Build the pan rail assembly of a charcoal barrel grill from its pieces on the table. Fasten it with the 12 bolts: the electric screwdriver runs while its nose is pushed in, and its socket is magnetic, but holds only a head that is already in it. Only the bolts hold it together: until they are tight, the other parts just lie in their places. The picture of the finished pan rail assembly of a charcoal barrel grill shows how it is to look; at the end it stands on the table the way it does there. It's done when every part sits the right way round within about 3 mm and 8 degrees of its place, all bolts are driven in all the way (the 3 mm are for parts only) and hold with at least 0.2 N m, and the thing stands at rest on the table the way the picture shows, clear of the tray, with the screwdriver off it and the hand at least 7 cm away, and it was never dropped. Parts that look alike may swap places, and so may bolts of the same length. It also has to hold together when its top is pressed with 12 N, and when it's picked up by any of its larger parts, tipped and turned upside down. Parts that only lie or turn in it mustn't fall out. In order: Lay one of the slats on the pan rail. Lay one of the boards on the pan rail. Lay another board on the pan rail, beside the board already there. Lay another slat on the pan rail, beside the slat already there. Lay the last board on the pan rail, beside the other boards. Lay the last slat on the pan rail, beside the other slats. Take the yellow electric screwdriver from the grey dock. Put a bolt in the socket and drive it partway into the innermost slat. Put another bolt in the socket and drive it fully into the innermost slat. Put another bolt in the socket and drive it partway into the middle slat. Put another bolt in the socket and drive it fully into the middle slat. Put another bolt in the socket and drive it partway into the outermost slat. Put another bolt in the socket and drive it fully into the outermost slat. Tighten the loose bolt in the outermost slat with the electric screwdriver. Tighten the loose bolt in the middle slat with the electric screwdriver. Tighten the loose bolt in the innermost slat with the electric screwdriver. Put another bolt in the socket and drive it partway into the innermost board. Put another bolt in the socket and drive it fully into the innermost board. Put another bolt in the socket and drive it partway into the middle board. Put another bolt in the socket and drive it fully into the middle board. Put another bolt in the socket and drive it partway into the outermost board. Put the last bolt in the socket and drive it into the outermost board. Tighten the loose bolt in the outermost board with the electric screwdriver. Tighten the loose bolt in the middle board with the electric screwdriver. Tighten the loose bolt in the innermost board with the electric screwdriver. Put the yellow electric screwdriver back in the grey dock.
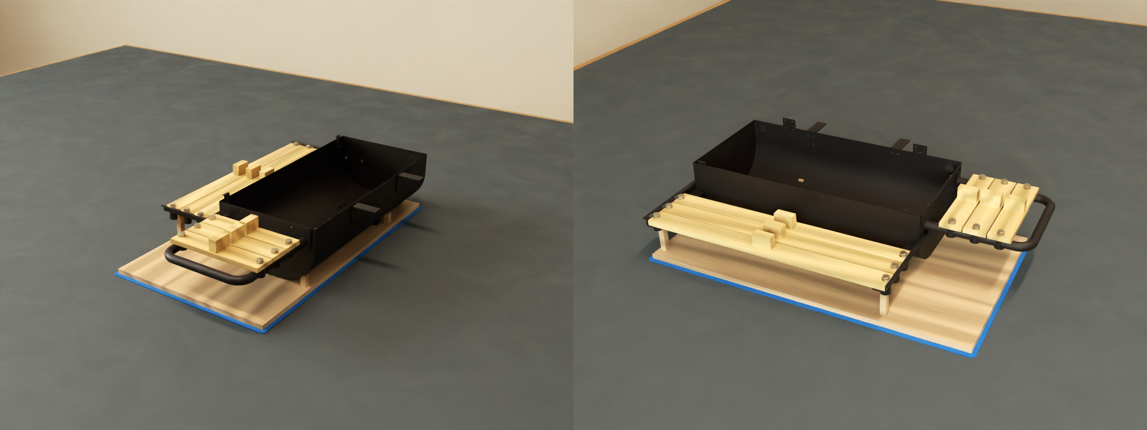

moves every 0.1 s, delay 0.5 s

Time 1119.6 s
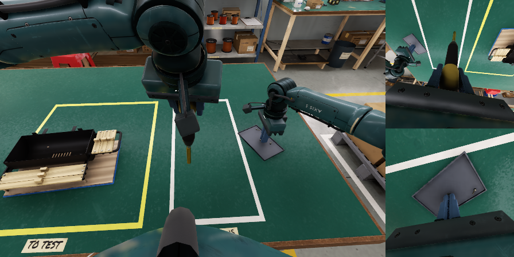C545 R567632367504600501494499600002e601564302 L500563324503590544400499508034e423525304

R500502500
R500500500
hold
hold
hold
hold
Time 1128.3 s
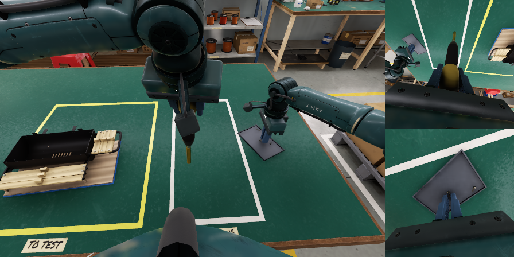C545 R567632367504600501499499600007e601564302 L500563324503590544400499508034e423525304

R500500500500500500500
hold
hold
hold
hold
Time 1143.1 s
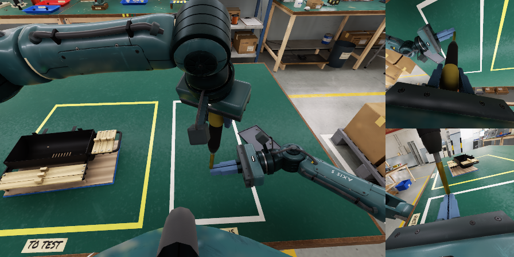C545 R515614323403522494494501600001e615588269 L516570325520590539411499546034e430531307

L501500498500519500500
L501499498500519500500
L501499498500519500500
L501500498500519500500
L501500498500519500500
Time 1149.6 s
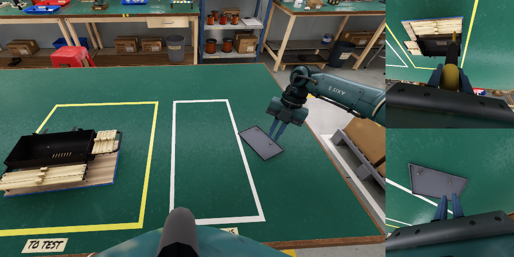C545 R572623362482596478583503445012e605556302 L369568320504590544400499510034e369538224

hold
hold
hold
hold
hold
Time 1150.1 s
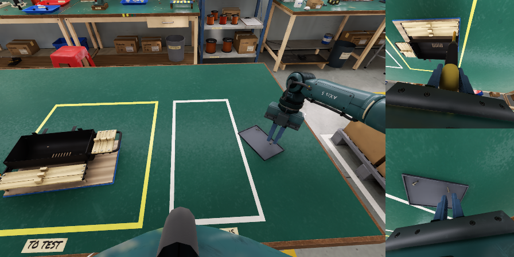C545 R573628363484596477581500442012e602557303 L366577320503589545400499508034e369537222

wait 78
L498499499
L496500499
L495501499
L495501499
L496501499
L498502498
L499502499
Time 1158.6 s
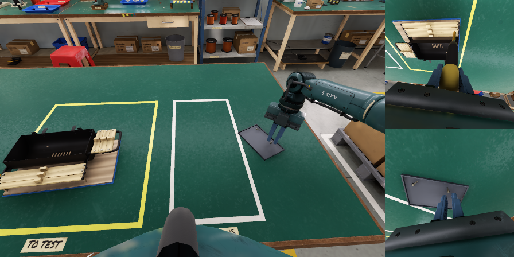C545 R574628363484596478581500442012e602558303 L366576320503589545400499508034e369538222

L500502499
hold
L500501499
hold
L500500500
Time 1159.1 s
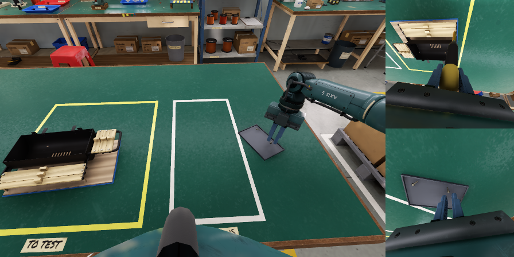C545 R574628363484596478581500442012e602558303 L364578319503589545400499508034e370538221

hold
L501500500
L501500499
L501500498
L501500498
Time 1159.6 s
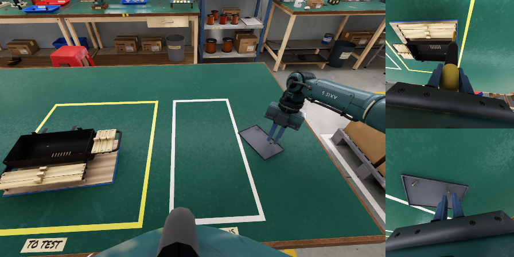C545 R574628363484596478581500442012e602558303 L364579319503589545400500508034e370538221

L501501498
L501502499
hold
L500501500
L500501500
hold
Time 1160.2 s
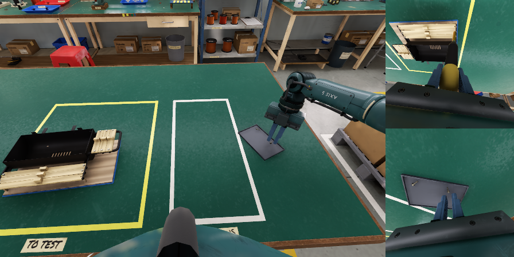C545 R574628363484596478581500442012e602558303 L364579319503589545400499508034e370537221

L500499500
hold
hold
hold
hold
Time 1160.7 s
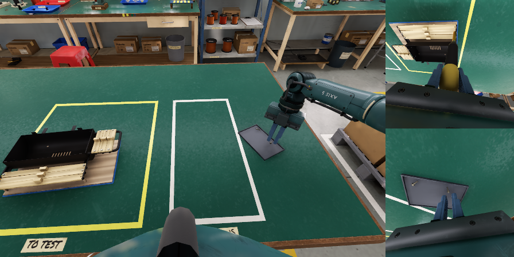C545 R573628363484596478581500442012e602558303 L364580319503589545400499508034e370537221

hold
hold
hold
hold
hold
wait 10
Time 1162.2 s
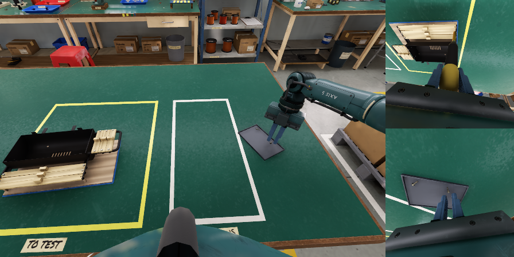C545 R574628363484596478581500442012e602558303 L364580319503589545400499508034e370537221

hold
L499500501
L498500502
L499500502
L499500502
L499500500
L499500499
L500500498
L501500498
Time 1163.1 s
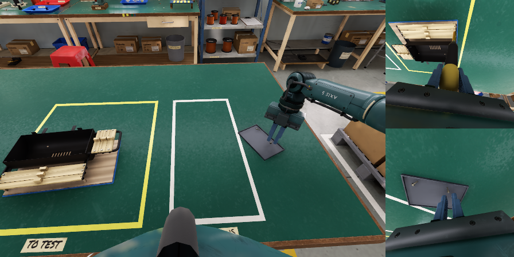C545 R573628363484596478581500442012e602558303 L364580319503589544400500508034e370538221

L501500498
L501500498
L500500498
hold
hold
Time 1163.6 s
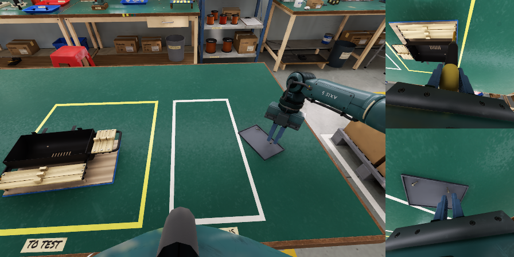C545 R573628363484596478581500442012e602558303 L364580319504589545400500508034e370538221

hold
hold
hold
hold
hold
hold
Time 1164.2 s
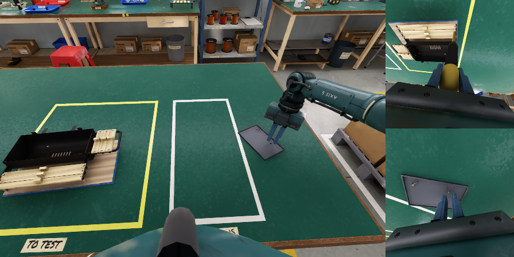C545 R573628363484596478581500442012e602558303 L364580318503589546400499508034e370537220

hold
hold
hold
hold
hold
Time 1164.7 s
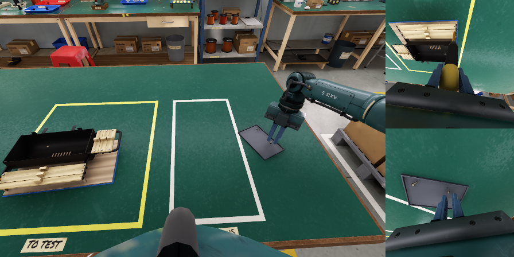C545 R573628363484596478581500442012e602558303 L364580318503589546400499508034e370537220

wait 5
L500502500
L500505502
L500506502
hold
hold
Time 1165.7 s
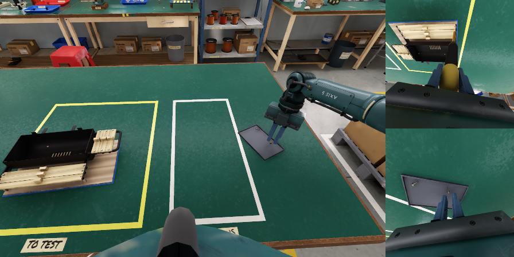C545 R573628363484596478581500442012e602558303 L364580318503589545400499508034e370537220

hold
hold
hold
L500502500
L500500500
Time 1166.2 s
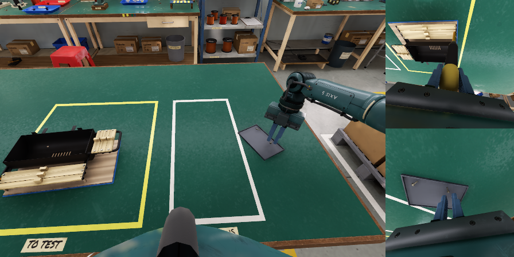C545 R573628363484596478581500442012e602558304 L364581319503589545400499508034e369537221

L500499500
hold
hold
hold
hold
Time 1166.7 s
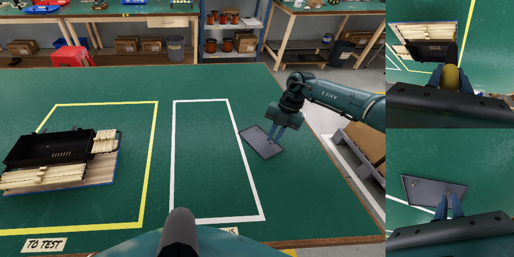C545 R573628363484596478581500442012e602558303 L364581319503589545400499508034e369537221

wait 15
L500503501
L500505501
L500505501
hold
hold
hold
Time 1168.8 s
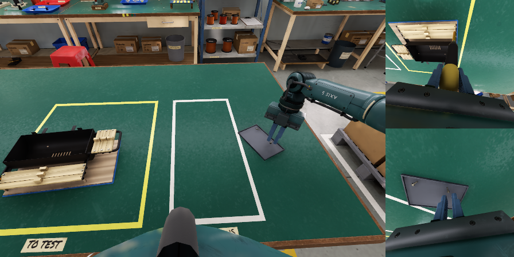C545 R573628363484596478581500442012e602558303 L364580319503589545400499508034e370537221

hold
hold
hold
hold
L500504501
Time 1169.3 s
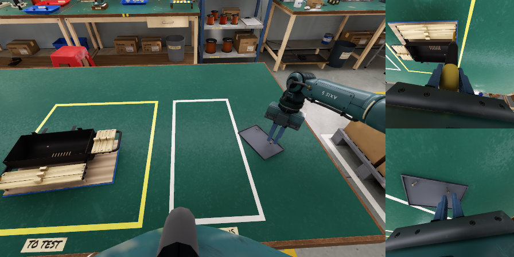C545 R573628363484596478581500442012e602558304 L364581319503589545400499508034e369537221

hold
hold
hold
hold
hold
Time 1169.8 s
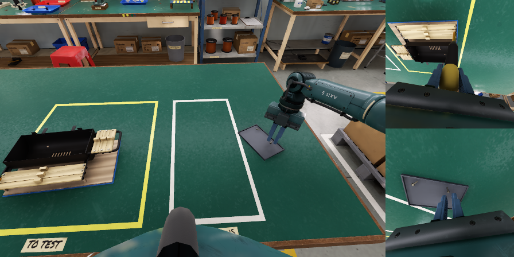C545 R573628363484596478581500442012e602558304 L364581319503589545400499508034e369537221

L500504501
hold
hold
hold
hold
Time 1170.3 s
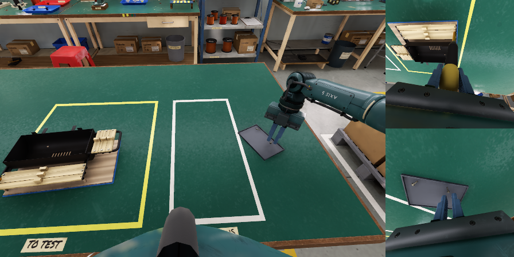C545 R573628363484596478581500442012e602558304 L364581319503590544400499508034e369538221

hold
L500504500
hold
R500501500
R500503500
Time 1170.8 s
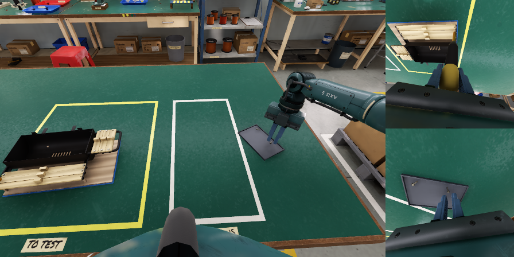C545 R573628363484596478581500442012e602558304 L364582319503590544400499508034e369538221

R499504500
R499505500
R499505500 L500504501
R499505500
R499504500
